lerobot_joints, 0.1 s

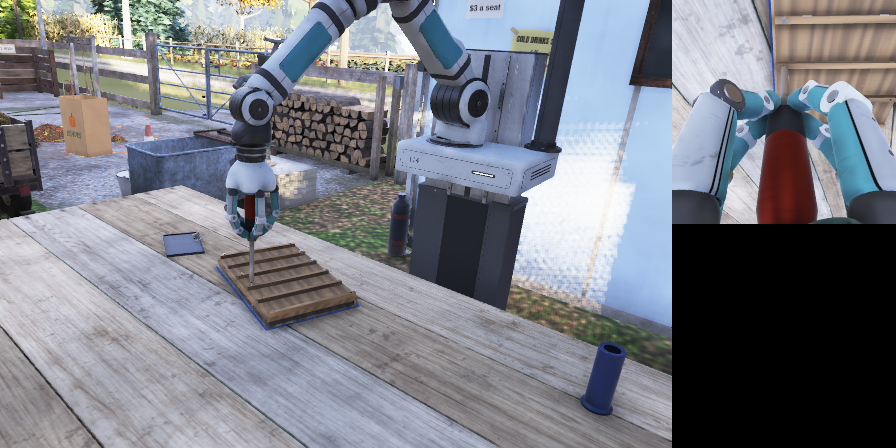R joints 18 38 98 1 44 -125, 596 -174 924, 1 1 -100, -27 96 0, 20, tips 0 -19 145, 18 -6 145, 11 14 145, -10 14 145, -17 -6 146. Torso joints 715. Base. Camera 1223 552 1293, -73 -59 -34, -64 77 5
{"j1.pos": 18.4, "j2.pos": 37.8, "j3.pos": 97.6, "j4.pos": 0.8, "j5.pos": 43.9, "j6.pos": -124.9, "grip.pos": 12, "thumb_x.pos": 0.0, "thumb_y.pos": -18.7, "thumb_z.pos": 145.3, "index_x.pos": 17.9, "index_y.pos": -5.8, "index_z.pos": 145.4, "middle_x.pos": 10.6, "middle_y.pos": 14.3, "middle_z.pos": 145.2, "ring_x.pos": -10.1, "ring_y.pos": 13.8, "ring_z.pos": 145.2, "little_x.pos": -16.6, "little_y.pos": -5.7, "little_z.pos": 145.7, "t1.pos": 715.5, "forward.pos": 0.0, "left.pos": 0.0, "turn_left.pos": 0.0}

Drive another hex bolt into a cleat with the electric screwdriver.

{"j1.pos": 18.4, "j2.pos": 37.9, "j3.pos": 97.5, "j4.pos": 0.8, "j5.pos": 43.9, "j6.pos": -124.9, "grip.pos": 3, "thumb_x.pos": 1.0, "thumb_y.pos": 0.3, "thumb_z.pos": 133.3, "index_x.pos": -11.1, "index_y.pos": 6.2, "index_z.pos": 122.4, "middle_x.pos": -2.4, "middle_y.pos": -6.7, "middle_z.pos": 129.2, "ring_x.pos": 7.9, "ring_y.pos": -9.3, "ring_z.pos": 123.2, "little_x.pos": 9.4, "little_y.pos": 2.2, "little_z.pos": 127.7, "t1.pos": 715.6, "forward.pos": 0.1, "left.pos": -0.1, "turn_left.pos": 0.0}
